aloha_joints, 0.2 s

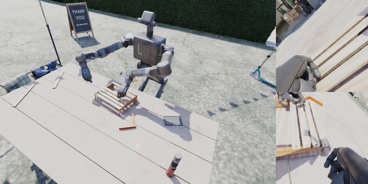R joints 60 37 -37 67 80 -90 -32, 550 -267 127, -28 2 -96, 59 79 -15, 28, tips 16 17 107, 16 76 107, 6 43 74, -10 40 66, -21 39 60. L joints 97 25 -117 107 42 -66 99, 503 69 78, 4 4 -100, -100 2 -4, 22, tips 17 -21 106, 17 -72 108, 6 -44 74, -10 -40 66, -21 -39 60. Torso joints 272. Base. Camera 1211 713 948, -63 -42 -65, -59 80 5
[1.693, 0.440, -2.047, 1.864, 0.734, -1.159, 1.727, 0.22, 0.017, -0.021, 0.106, 0.017, -0.072, 0.108, 0.006, -0.044, 0.074, -0.010, -0.040, 0.066, -0.021, -0.039, 0.060, 1.056, 0.651, -0.651, 1.174, 1.401, -1.565, -0.552, 0.29, 0.016, 0.017, 0.107, 0.016, 0.076, 0.107, 0.006, 0.043, 0.074, -0.010, 0.040, 0.066, -0.021, 0.039, 0.060, 0.272, 0.000, 0.000, 0.000]

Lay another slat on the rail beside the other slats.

[1.738, 0.476, -2.049, 1.889, 0.784, -1.133, 1.693, 0.22, 0.017, -0.022, 0.106, 0.016, -0.072, 0.108, 0.006, -0.044, 0.074, -0.010, -0.040, 0.066, -0.021, -0.039, 0.060, 1.055, 0.651, -0.652, 1.174, 1.401, -1.564, -0.552, 0.29, 0.016, 0.017, 0.106, 0.016, 0.076, 0.107, 0.006, 0.043, 0.074, -0.010, 0.041, 0.065, -0.021, 0.039, 0.059, 0.273, 0.000, 0.000, 0.000]
